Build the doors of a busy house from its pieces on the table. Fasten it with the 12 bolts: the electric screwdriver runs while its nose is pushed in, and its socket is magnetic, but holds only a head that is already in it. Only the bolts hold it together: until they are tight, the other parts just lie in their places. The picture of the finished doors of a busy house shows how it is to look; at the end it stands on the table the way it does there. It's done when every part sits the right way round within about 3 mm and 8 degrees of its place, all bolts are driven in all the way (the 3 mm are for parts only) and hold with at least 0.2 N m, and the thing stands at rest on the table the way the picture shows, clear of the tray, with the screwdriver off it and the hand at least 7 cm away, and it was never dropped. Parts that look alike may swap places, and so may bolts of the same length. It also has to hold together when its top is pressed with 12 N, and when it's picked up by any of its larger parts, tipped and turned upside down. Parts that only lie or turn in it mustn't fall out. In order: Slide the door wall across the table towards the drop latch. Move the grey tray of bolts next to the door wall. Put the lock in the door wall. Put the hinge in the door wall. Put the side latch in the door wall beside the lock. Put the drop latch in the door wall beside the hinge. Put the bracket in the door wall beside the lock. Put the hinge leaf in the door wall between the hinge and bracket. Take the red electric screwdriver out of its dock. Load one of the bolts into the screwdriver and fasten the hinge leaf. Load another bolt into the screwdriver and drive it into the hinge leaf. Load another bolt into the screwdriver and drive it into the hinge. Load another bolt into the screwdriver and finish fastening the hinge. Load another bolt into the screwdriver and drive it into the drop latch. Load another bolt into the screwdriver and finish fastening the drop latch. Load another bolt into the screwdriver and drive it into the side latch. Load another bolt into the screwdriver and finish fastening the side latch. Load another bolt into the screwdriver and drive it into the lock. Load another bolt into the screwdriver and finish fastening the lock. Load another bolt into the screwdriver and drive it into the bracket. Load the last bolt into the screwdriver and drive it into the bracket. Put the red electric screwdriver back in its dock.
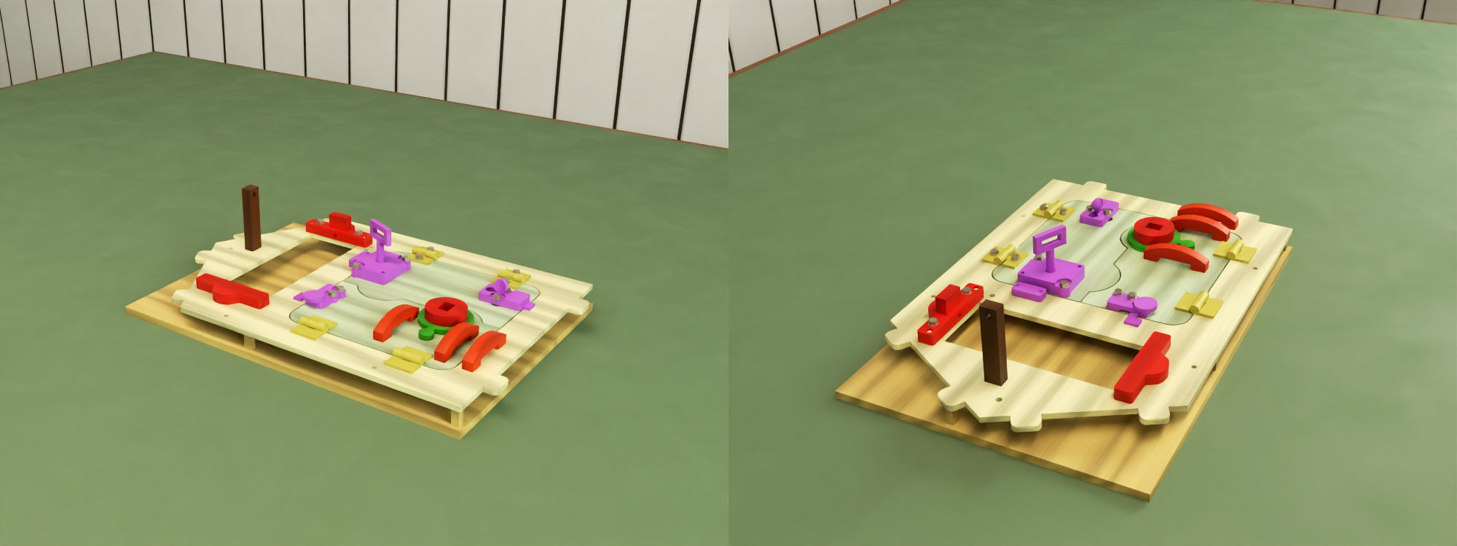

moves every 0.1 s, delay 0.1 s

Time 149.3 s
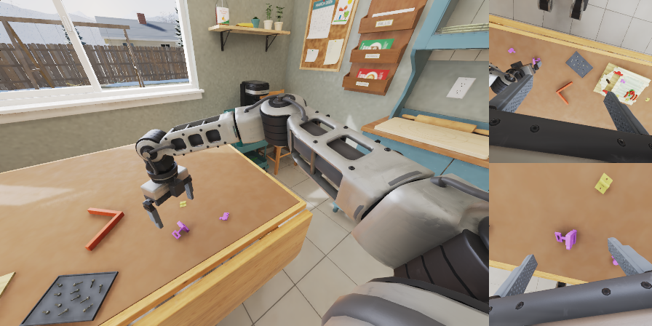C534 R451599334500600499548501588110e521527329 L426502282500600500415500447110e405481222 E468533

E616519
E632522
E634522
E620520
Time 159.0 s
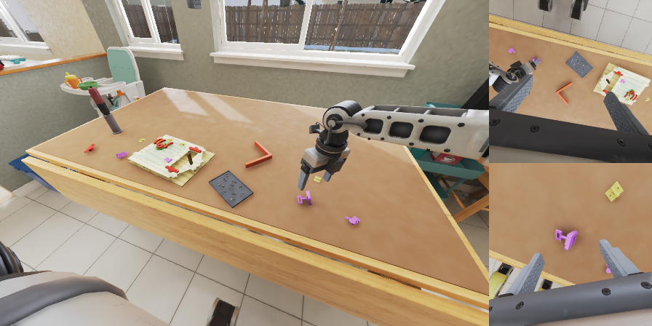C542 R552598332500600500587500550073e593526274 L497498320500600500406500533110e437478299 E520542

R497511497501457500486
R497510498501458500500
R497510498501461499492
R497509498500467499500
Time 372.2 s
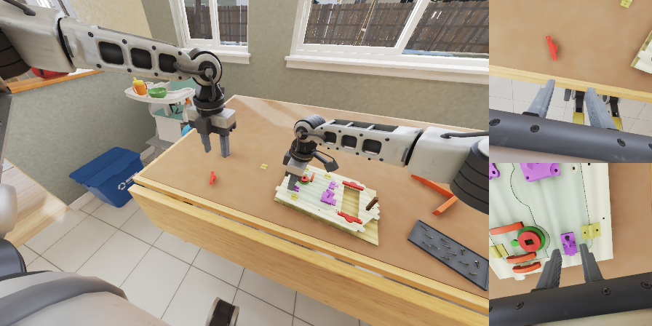C542 R540607341499600501451501413029e579535282 L479575342501600501591500460048e416504311 E520542

R500468500
R499468500
R499473500
R500480500
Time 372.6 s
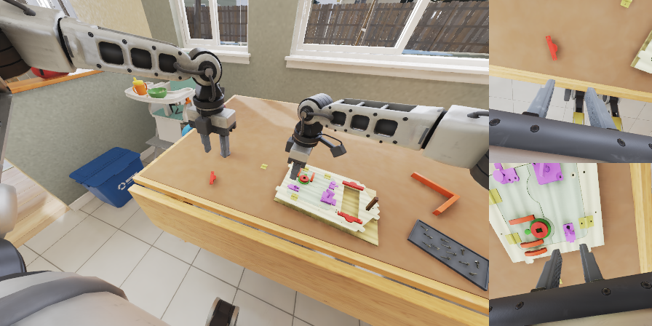C542 R540594341499600502451501413029e580528281 L479575342501600501591500460048e416504311 E520542

R501489500
R501496500
R500499500
hold
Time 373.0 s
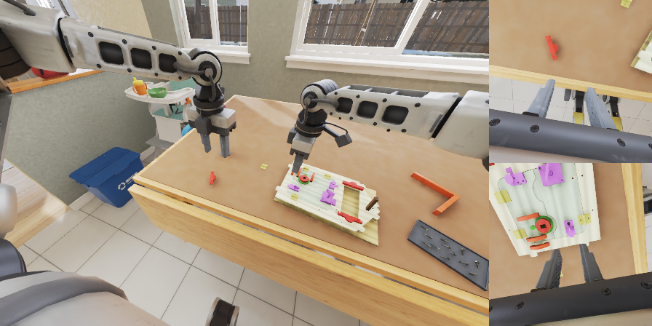C542 R540588341499600501451501413029e581525281 L479575342501600501591500460048e416504311 E520542

hold
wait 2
R501500500 L501500500 B500500496
R506500498500502500500 L506500501500501500500 B500500483
R516500494500504500500 L516500502500504500500 B500500465
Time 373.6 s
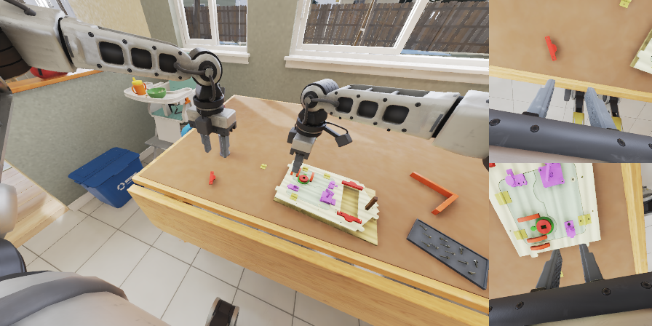C542 R541588341499600501451501413029e580525281 L480575342501600501591500459048e416504310 E520542

R526500490500506500500 L526500502500506500500 B500500449
R528500489500506500500 L528500502500506500500 B500500440
R522501490499505500500 L523500501500505500500 B500500438
R512501494499503500500 L513500500500503500500 B500500442
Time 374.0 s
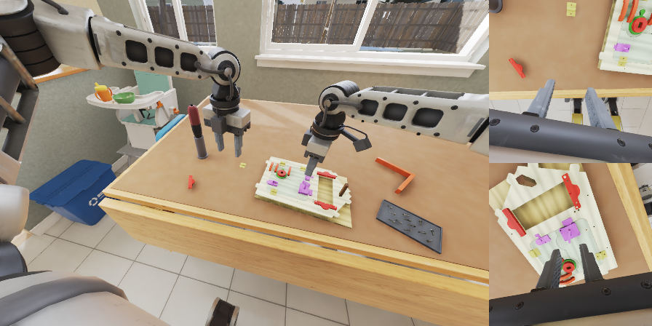C542 R551588337499600502444501417029e587524279 L490575343501600500588500452048e422504312 E520542

R501500499 L501500500 B500500451
R490500504500498500500 L489500500500498500500 B500500465
R480500509500495500500 L479500499500495500500 B500500484
R473500511500494500500 L472500498500494500500
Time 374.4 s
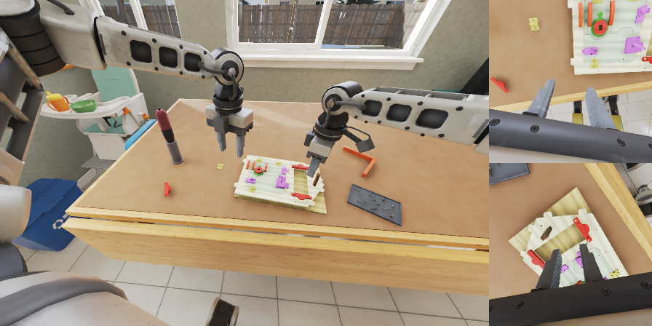C542 R550588338499600501444500417029e589524277 L489575343500600500588500452048e425504314 E520542

R473499510500494500500 L473500498500494499500
R482500507500496500500 L482500498500496500500
R493500503500498500500 L493500499500498500500
R498500501
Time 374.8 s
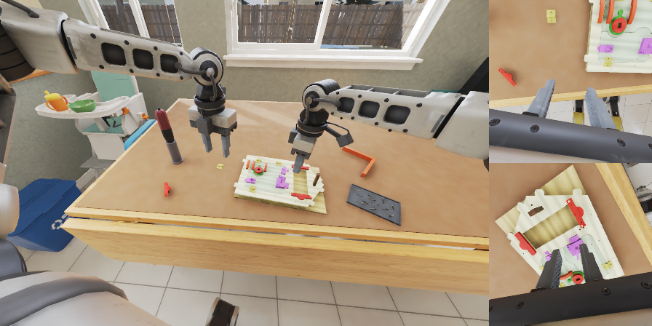C542 R541588341499600500450500413029e580525281 L480575342501600500591500459048e416505311 E520542

hold
L499500500
hold
R500500500
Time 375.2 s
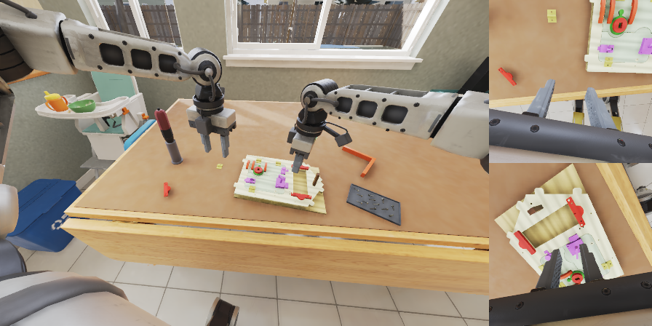C542 R540588341499600501450500413029e580525281 L479575342501600500591499459048e416505311 E520542

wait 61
L496503500500502500504
L485509499500507500500
L474516498500512500506
L464522498500517500500e468525489
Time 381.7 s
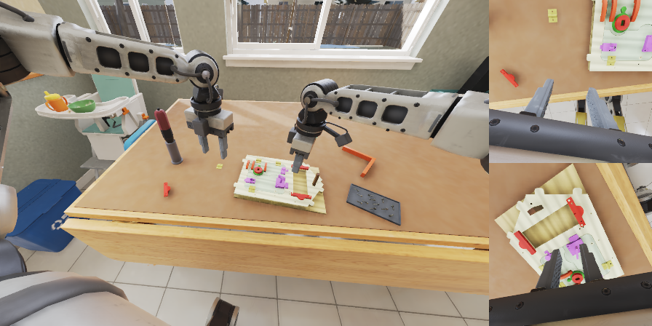C542 R540588341499600501450500413029e580525281 L477576342501600500589499455052e413506310 E520542

L459525498500520500507
L456526498500520500500
L457526498500520500506e470526479
L457526499500521501500
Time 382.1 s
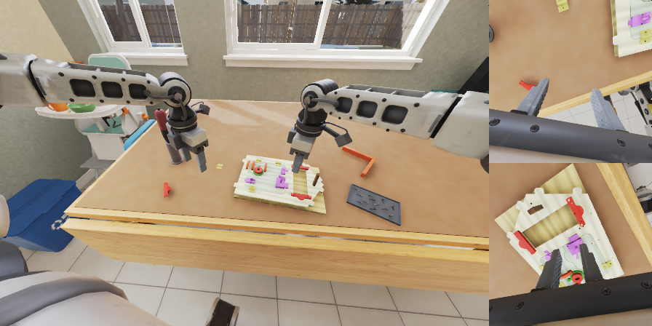C542 R540588341499600501450500413029e580525281 L460587341501600500574499432065e399517304 E520542

L458527500500521501507
L459527500500520500500
L462525500500518500503
L468519499500515500500
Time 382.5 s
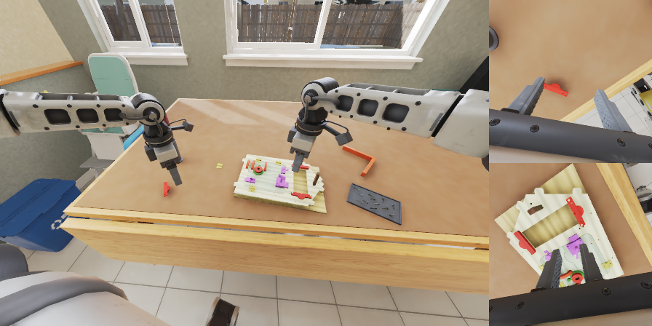C542 R540588341499600501450500413029e580525281 L441598341501600500549500413078e389525294 E520542

L477512499500511501500
L489506499
hold
hold
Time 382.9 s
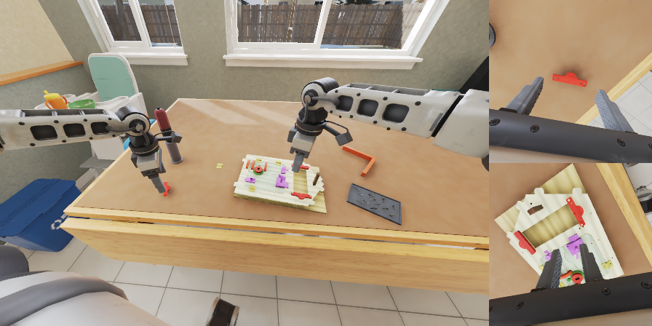C542 R540588341499600501450500413029e580525281 L431604341500600500534500406081e385529289 E520542

hold
hold
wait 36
L500502501500500500503
L500509501
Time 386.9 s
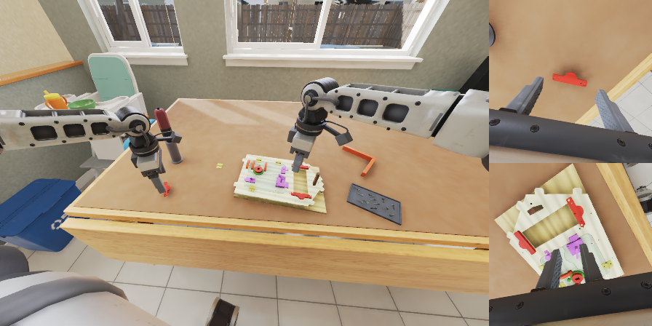C542 R540588341499600501450500413029e580525281 L431604341500600500535500406082e385529289 E520542

L500515501500500500495
L499517500
L499516500
L499514500500501501500e502505503
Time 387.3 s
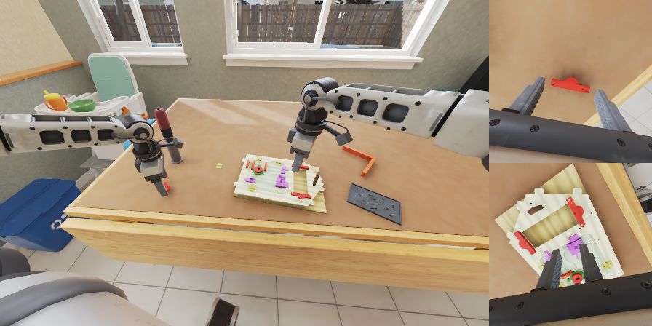C542 R540588341499600501450500413029e580525281 L431610341500600500535500406077e386529290 E520542

L500512500
L500511500500500500500
L500508500
L500505500
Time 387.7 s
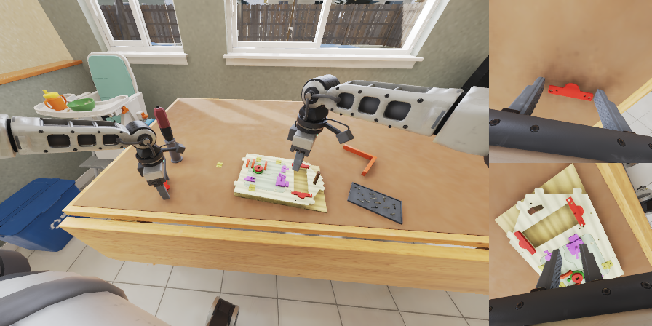C542 R540586341499600501450500413029e580524281 L431614341499600500534500406077e387530292 E520542

hold
hold
L501500499500500500460
L501500500500500500460
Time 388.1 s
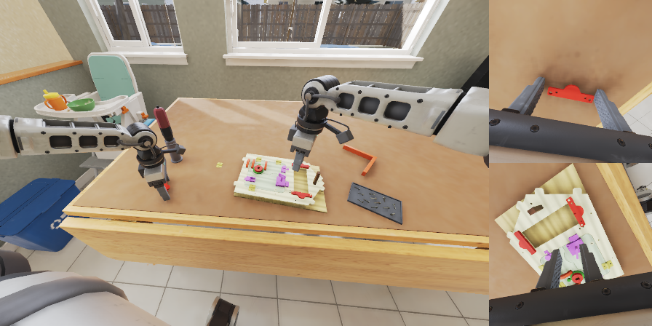C542 R540586341499600501450500413029e580524281 L431615341499600500534500406077e387530292 E520542

L500500500500500500460
L500500500500500500490
L500500500500500500490
L500500500500500500490
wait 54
L500499500
R501499500502494503500 L500492500
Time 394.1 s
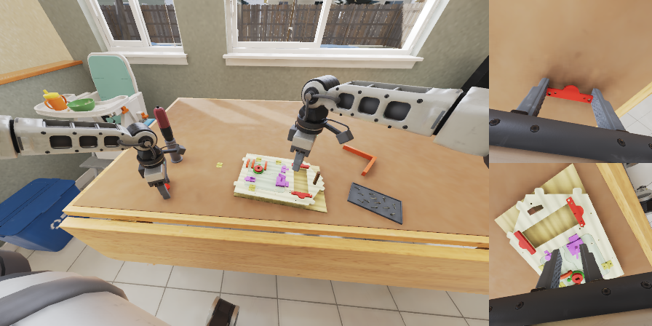C542 R540586341499600501450500413029e580524281 L431615341499600500534500406064e387530292 E520542

R503497499504485506500 L501481500
R505495497507475510500 L510474500501500497500
R504493497509468514500 L521472499501501493500
R505492497510464515500 L534475497501502489500
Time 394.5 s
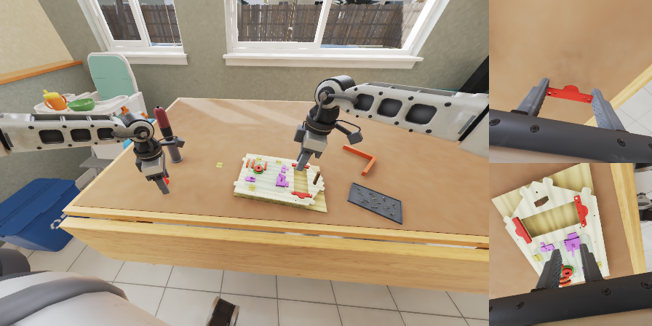C542 R542585341486599506476503403029e587525278 L434606341503600501534500406064e386529290 E520542

R505492496511463515500 L544481496501502486500
R506491496512463516500 L549483496502502483500
R507490495513462516500 L550483495502502482500
R507490495516463515500 L549482495502502482500
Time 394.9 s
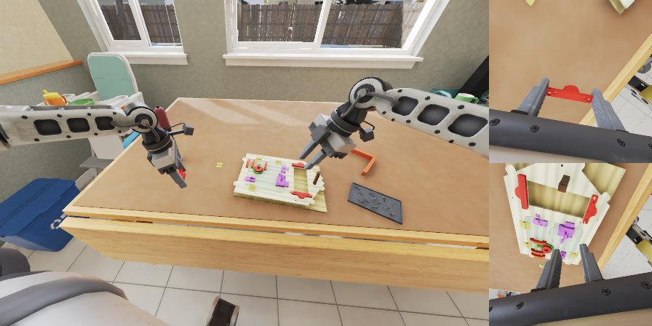C542 R544581339459591508528520406029e598531271 L453597339524597503531495405064e386529291 E520542

R506490496520465515500 L549482495502502482500
R506489496523467515500 L550482495502502481500
R507489495525469515500 L550482496502502481500
R507490495527471515500 L549481496502502481500
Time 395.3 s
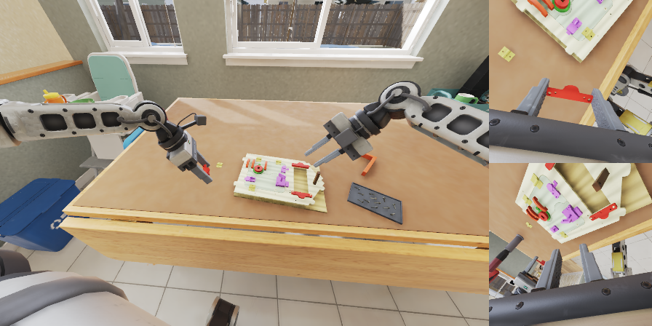C542 R547576337437577507560555442029e604539266 L475590337550587504526490404064e388528294 E520542

R506490495529473516500 L549480496503502481500
R506489496530474516500 L549479496503502481500
R507489496531475516505 L549480495502503481500e514499515
R508489495533478516500 L549480494502503481500
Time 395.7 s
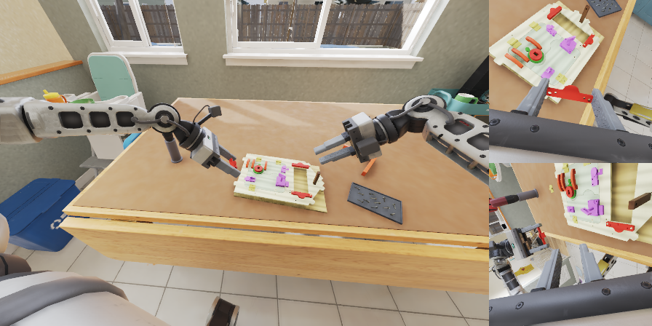C542 R550571335418556506556583498029e607548261 L496581335572569505519487403064e393529299 E520542

R508488494535481515500 L549479494503502481500
R508487495537484515500 L548479494503502482500
R508488496538487516503 L548479494502502482500
R508489496538490516500 L548479495502502482500
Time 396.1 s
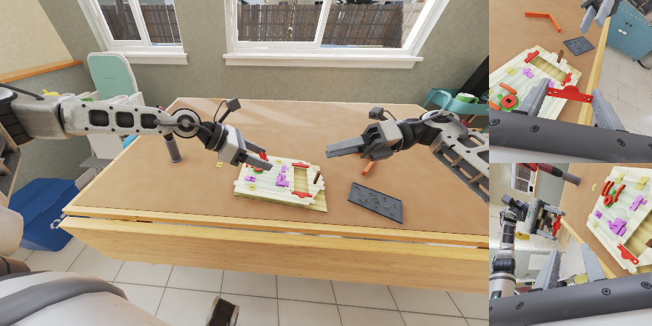C542 R553565332405532506530578555037e607556258 L517571332588547504512487402064e401529307 E520542

R508489496538492516500 L547478494503502482500
R508489495537492516500 L546479495503502482500
R508490495536493515504 L546481496502502483500
R507491496530494513500 L541484498501501485500
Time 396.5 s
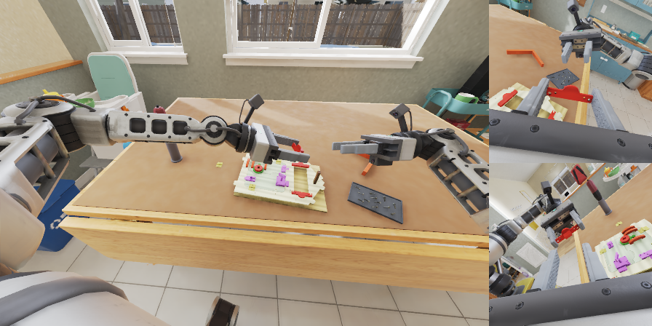C542 R557560330400505504506540591041e604564256 L538562330597522502505488401064e413538315 E520542

R505493496522495510500 L533486497501501487500
R503496497513497505500 L520490498501500492500
R501499499505499502500 L507496500501500497500
L501499500
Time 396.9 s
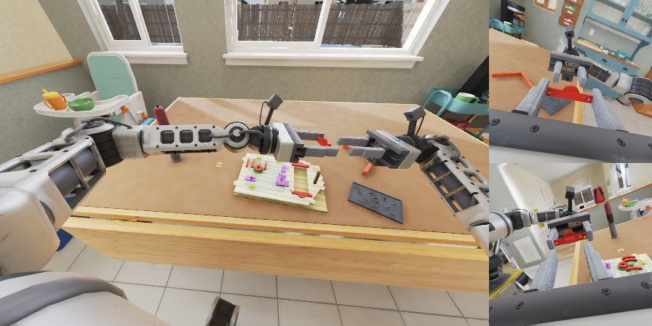C542 R559558329400492498497512599041e600566259 L550556329600507501502488401064e424550318 E520542

hold
R500500500
hold
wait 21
R499500500500500500492
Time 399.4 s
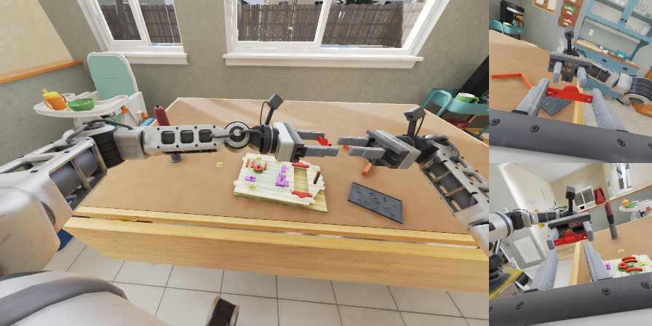C542 R559558329400492498497513599041e599566259 L550557329600507501502489401064e424551317 E520542

R493499500500499500500
R486498501500497501489
R484498501
R485497500501498501500
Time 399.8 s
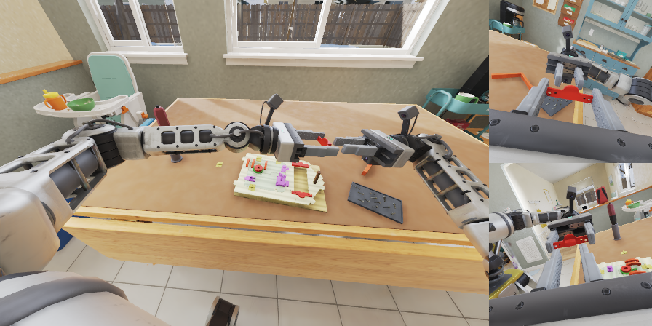C542 R555557329400491496495513599028e598566260 L550557329600507501502489401064e424551317 E520542

R487498499
R488499499
R489500499
R491500499500500500503
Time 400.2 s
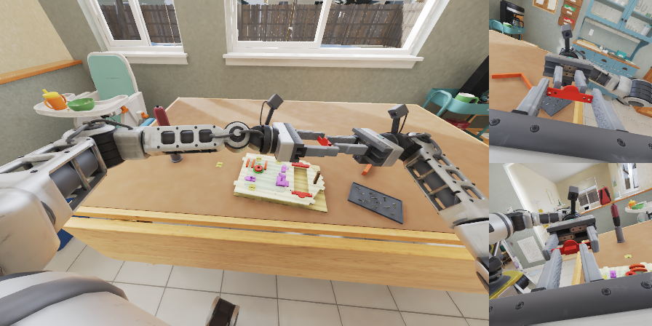C542 R550557329401491494493512599028e597568261 L550557329600507501502489401064e424551317 E520542

R494500500
R498500500500500500496
hold
R501500500500500500473
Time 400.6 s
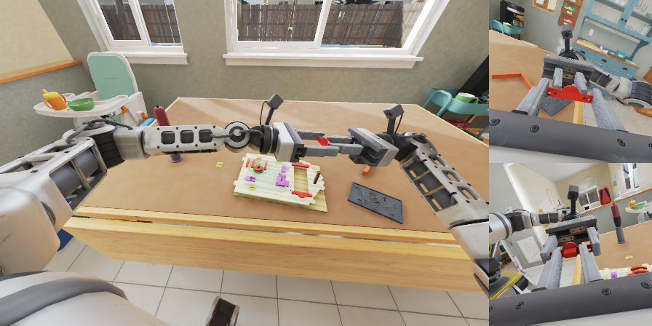C542 R547557329401491494493512599027e596569260 L550557329600507501502489401064e424551317 E520542

hold
R500499500
hold
hold
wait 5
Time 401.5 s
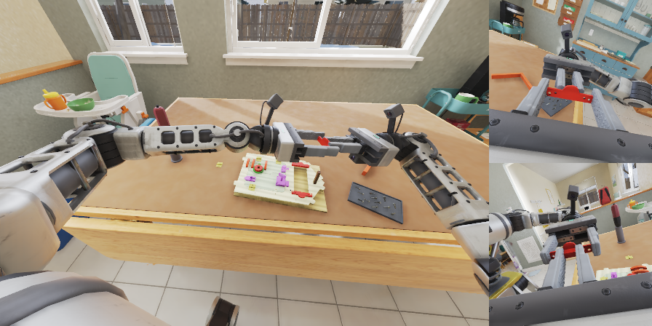C542 R547557329401491494493512599017e596569260 L550557329600507501501489401064e424551317 E520542

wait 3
L500501500500500500514
L500501500500500500508
hold
L500499500
hold
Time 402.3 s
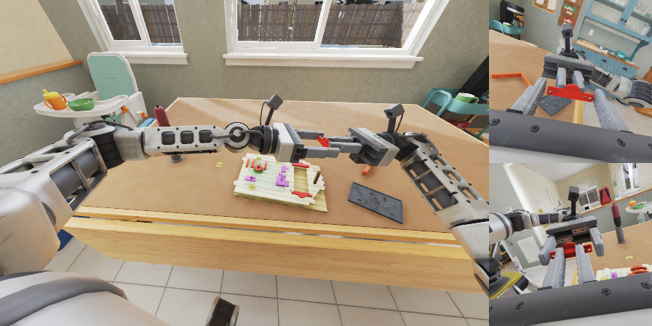C542 R548556329401491494493512599017e596569260 L550557329600507501502489401072e424551317 E520542

L495499500
L488499500
L482499500
L480499499
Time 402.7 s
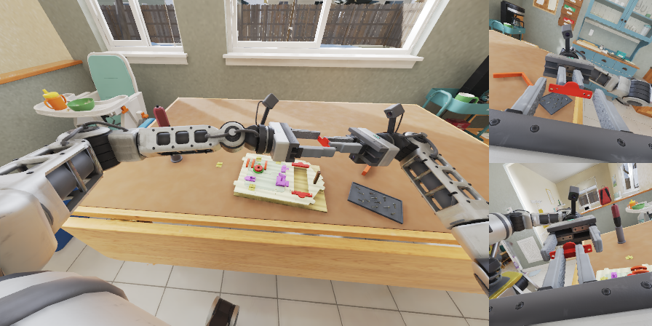C542 R548556329401491494493512599017e596569260 L547557329600507501502489401072e422551316 E520542

L482499499
L485499499
L491500500
L496500500
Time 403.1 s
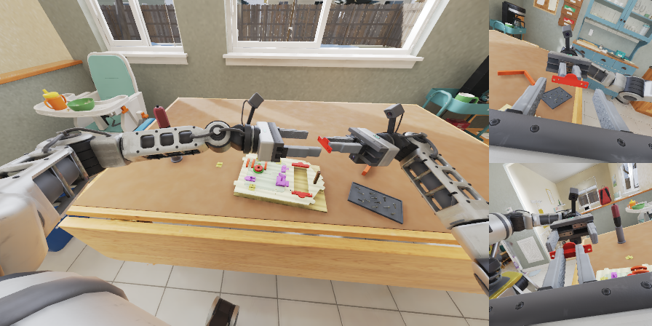C542 R548556329401491494493512599017e596569260 L539556329600507501502489401072e414554312 E520542

hold
hold
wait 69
R500501500501500499500 L499501501501500501500
R499506500506498494500 L491504503503501508500
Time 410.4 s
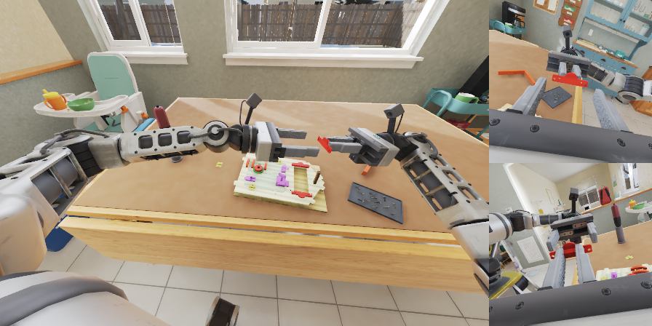C542 R548557329401491494493511599017e596569260 L539556329600507501501489401072e414554312 E520542

R497512499512496487500 L480507505505503515500
R496518499518494480500 L469510507507504523500
R496523500523493476500 L461514508509505529500
R497525501525491474500 L456514510511506533500
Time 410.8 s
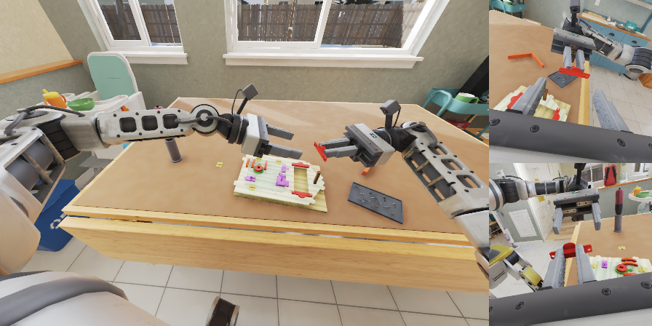C542 R546563328402515488487493599017e596565263 L529560331594533498499498400072e409542312 E520542

R498526501526490472500 L453515510511507535500e494467496
R499526501526488472500 L452514511510508535500
R500526502524486472500 L451513512508509535500
R499527502522483472500 L450513511507511536500
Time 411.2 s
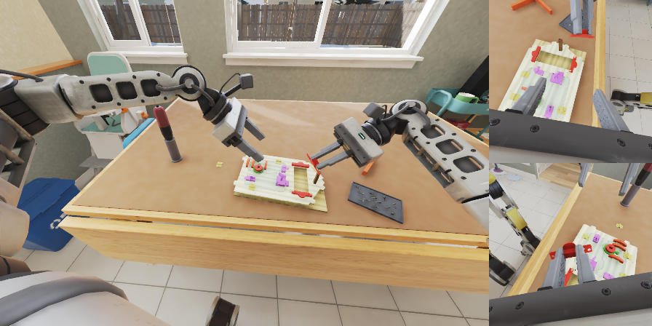C542 R545574329419558487462466586017e598558266 L508565336566575498486510402072e405527310 E520542

R499527502520481472500 L451512510506512536500
R500525501517479472500 L454510509505511533500
R502524501515477472500 L459508509504510529500e514485506
R502524501514476472500 L467506507502509523500
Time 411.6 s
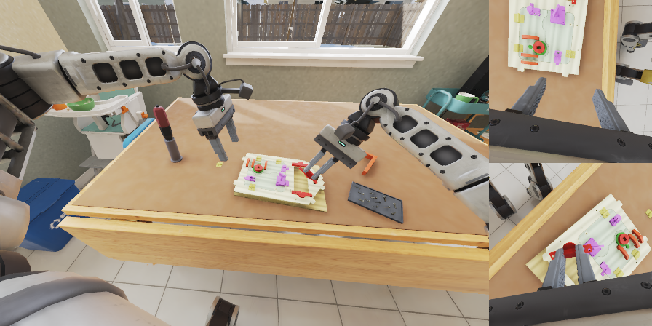C542 R545586330455589489425469559017e596553269 L487570340521598499466506406072e409521312 E520542

R502524502513477472500 L477504505502507517500
R501524502510480476500 L488503502501504510500
R501525502508484482500
R500523501505491490500
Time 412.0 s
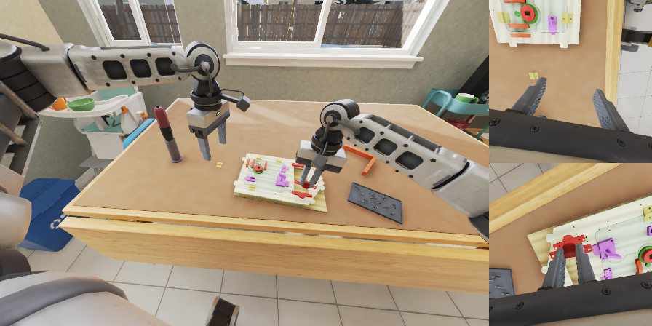C542 R546597330494600497404495526017e591550273 L479572342500600500458500409072e413518313 E520542

R499519500
R500511500
hold
L500500500
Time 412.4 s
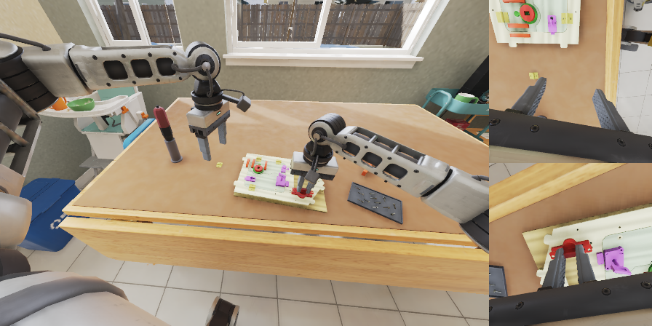C542 R546603331500600500402500521017e590552273 L479572342500600500458500409072e413518313 E520542

hold
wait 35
R500502500
R499505500499500499500
R500507500
